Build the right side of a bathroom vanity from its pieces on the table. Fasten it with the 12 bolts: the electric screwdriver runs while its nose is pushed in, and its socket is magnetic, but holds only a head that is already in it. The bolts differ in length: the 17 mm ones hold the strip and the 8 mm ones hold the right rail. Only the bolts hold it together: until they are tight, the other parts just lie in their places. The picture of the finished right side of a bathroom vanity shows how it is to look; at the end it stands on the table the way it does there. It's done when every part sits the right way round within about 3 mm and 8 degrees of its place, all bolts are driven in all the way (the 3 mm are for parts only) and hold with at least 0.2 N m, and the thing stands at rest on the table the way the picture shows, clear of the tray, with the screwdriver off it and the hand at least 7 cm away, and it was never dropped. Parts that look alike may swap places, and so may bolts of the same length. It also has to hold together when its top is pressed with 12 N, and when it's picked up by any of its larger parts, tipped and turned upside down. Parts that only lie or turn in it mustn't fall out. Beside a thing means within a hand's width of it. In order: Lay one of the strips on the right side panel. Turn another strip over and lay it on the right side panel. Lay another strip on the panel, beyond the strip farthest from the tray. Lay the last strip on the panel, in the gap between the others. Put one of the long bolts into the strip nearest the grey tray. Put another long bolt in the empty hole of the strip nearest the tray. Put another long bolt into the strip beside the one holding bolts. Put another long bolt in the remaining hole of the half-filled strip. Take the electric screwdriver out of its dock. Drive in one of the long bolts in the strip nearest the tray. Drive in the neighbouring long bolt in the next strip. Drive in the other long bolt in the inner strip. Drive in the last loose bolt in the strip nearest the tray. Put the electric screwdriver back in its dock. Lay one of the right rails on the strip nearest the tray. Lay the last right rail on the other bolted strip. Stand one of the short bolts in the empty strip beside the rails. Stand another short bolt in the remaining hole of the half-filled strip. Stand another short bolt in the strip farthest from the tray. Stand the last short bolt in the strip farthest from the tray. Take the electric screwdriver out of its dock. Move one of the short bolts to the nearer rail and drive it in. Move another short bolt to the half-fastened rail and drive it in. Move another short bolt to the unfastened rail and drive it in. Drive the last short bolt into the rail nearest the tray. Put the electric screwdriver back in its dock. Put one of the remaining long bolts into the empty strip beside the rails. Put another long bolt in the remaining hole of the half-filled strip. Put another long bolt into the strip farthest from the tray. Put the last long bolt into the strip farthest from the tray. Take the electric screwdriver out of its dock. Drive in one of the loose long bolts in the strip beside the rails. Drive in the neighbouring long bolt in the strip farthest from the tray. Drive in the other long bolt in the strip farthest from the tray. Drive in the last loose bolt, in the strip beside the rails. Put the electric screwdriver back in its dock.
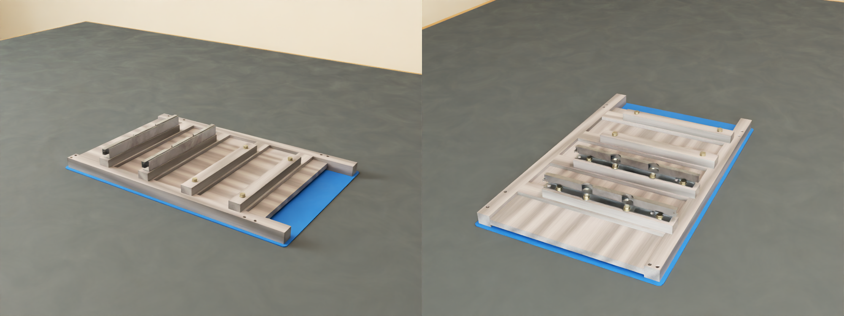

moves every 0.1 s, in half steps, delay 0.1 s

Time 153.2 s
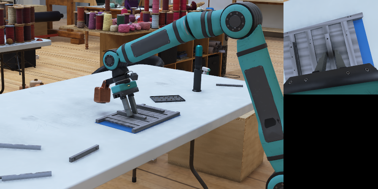C514 R493635703532592475440500420026

R502466500
R502468498
R502472498
R500480498
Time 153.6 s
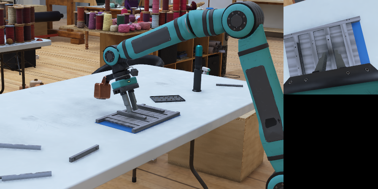C514 R493631703532592476440500420026

hold
hold
hold
hold
hold
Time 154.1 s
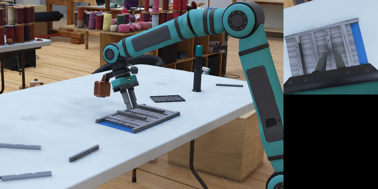C514 R493629703532592475440500420026

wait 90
R500488498502502500500
R499474492502504500500
R488466472504512503505
R472470443505526505500
R456482415507540509500
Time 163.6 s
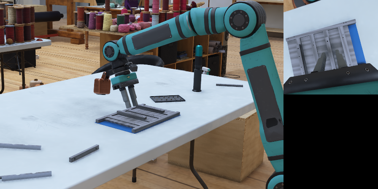C514 R492626701530592476437500422031

R443494391509550509500
R437498380513558510500
R432500373513560510500
R430502370515562510503
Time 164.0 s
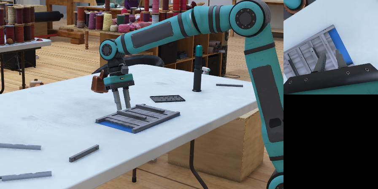C514 R483625685520595475419501442031

R430502372515562510500
R430502370515562508500
R432502371515562506500
R432502371516562504504
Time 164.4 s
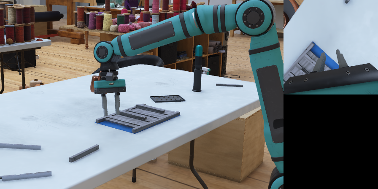C514 R472626665508597479404501471034

R434500371516562504500
R436500371516562502500
R438500372516562500500
R438502374516562498504
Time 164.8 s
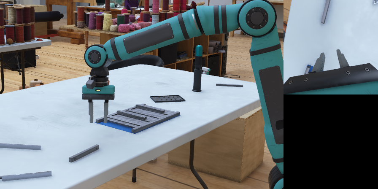C514 R462626645501599487400501505038

R437502376516562498500
R442506382515558496500
R449510393513552496500
R460518415508540497500
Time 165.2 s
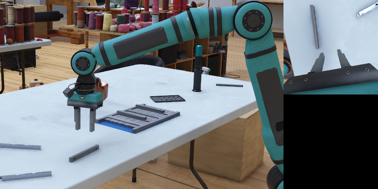C514 R452627626500600497407501537042

R476528446504526499500
R488526470502514500505
hold
R501508496
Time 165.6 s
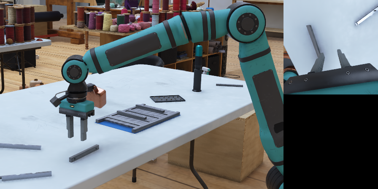C514 R448632617501600501414500550047

R502500498500500500497
R502498500
hold
hold
hold
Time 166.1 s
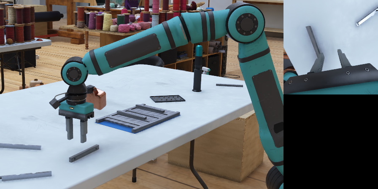C514 R448632617501600501414500551044

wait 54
R502498498
R508500489
R514502474
R524504457500502500500
R530508446
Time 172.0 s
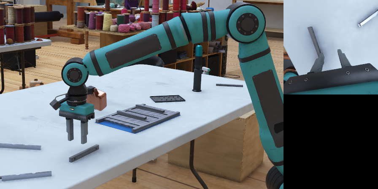C514 R449633615501600501414500551044

R527518453
R521528467
R511526483
R503516496
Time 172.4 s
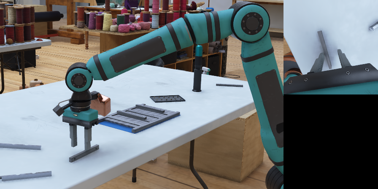C514 R453636608501600501414500552044

R498504502
R495496505
R495492505
R495492505
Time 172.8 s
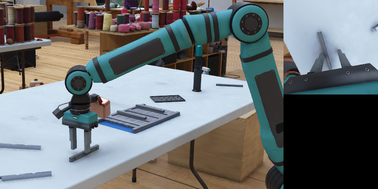C514 R452637608501600501414500552044

R493492505
R493494507
R493494507
R493494507
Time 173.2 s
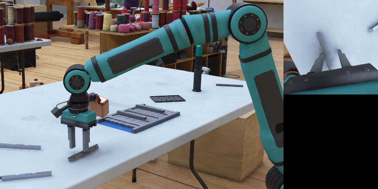C514 R451637609501600501414501551044

R493492505
R497488504
R507490497
R518492490
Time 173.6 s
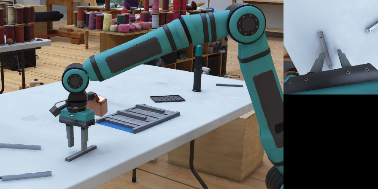C514 R450636610501600501414500552044

R522496487
R520496489
R513496492
hold
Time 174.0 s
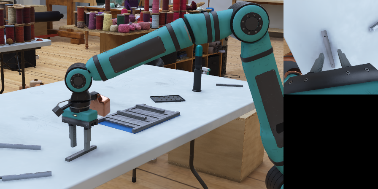C514 R452636608501600501414500552044

hold
R504498501
hold
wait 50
R502496500500500500490
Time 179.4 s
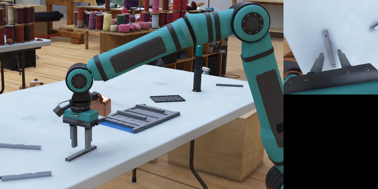C514 R453636608501600501414500552044

R502504500
R504514499
R504522499
R504522499
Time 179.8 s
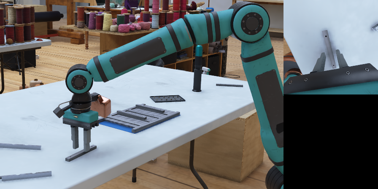C514 R453637607501600501414501552034

R502514500
R502506500
hold
R502498500500500502466
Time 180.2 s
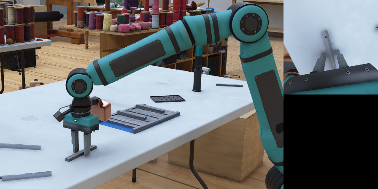C514 R453640607501600501414501552034

hold
hold
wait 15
R504486503
R505470507500498500500
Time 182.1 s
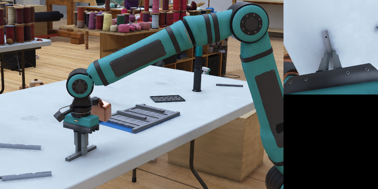C514 R453640607501600501414500552013

R511456524500490500500
R519450547500476500500
R529458577500462500500
R537470603500450500500
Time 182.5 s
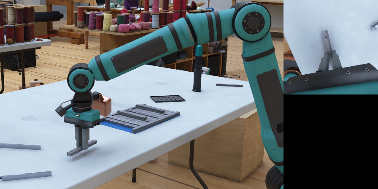C514 R454635610501600501412500547013

R543482618500442500500
R546488626500438500500
R548488628500436500500
R548488630502436500500
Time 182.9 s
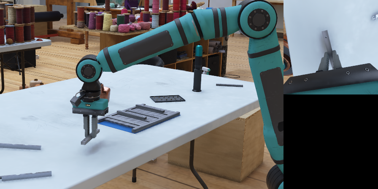C514 R460632627501600500402501520013

R548490630502436500500
R550490631502436500500
R550490629502436500500
R550490629502436500500
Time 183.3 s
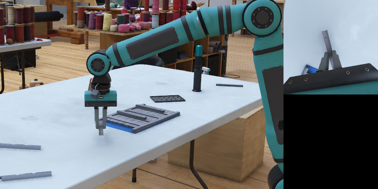C514 R466630647501600499401501485013

R550490629502436500500
R552490631500436500500
R550490631500436500500
R550492629500436500500
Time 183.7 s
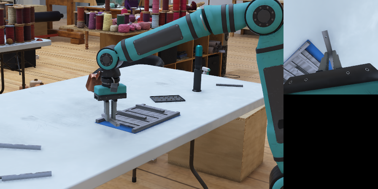C514 R473629667501600499412500452013

R543498618502442502500
R537506603502450502500
R527518575502464500500
R520528545502478500500
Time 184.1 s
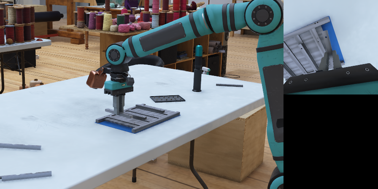C514 R480629686500600499432499427013

R511526522
R505516509500496500500
R502506502500498500500
hold
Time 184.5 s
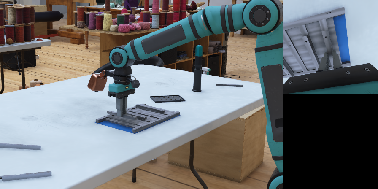C514 R482633692500600499439500420013

hold
hold
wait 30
R502502500502500502500
R502508500
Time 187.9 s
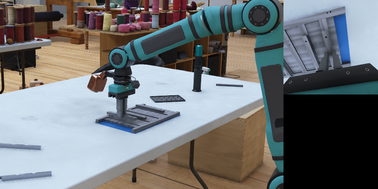C514 R482633692500600499440500420013

R502510498
R502510498502500502500
R502510498
hold
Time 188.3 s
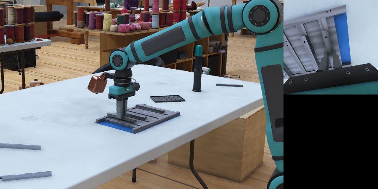C514 R482635692499600500440500420013

R502504500
hold
hold
hold
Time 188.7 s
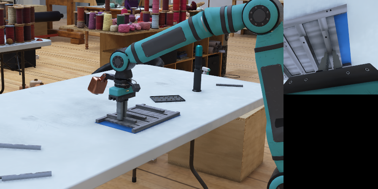C514 R482636692499600500440500420013

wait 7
R502500500500500500515
R502500500500500500513
hold
hold
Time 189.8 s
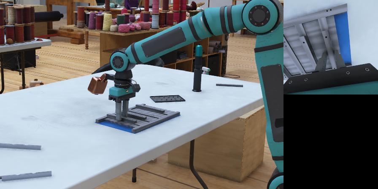C514 R482636692499600500440500420026

R502496498
R502488498
R500480498
R500470500
R502464500
